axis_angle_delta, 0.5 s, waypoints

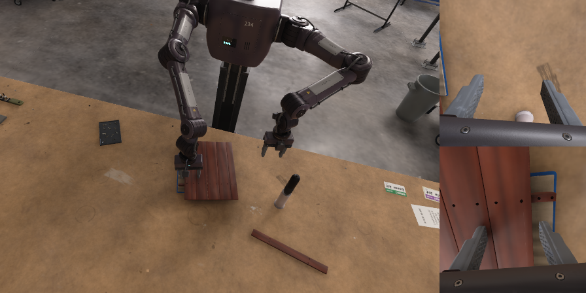R 600 -58 46, -3 8 -100, 27 -96 -9, 61. L 455 263 143, 0 1 -100, -26 97 0, 68. Base. Camera 1227 84 1038, -64 -4 -77, -21 97 12

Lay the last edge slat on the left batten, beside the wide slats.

right position: -0.1 0.0 1.4; rotation: -0.03 0.03 -1.00 3.0; gripper: 6.0
base: 0.0 0.0 0.0
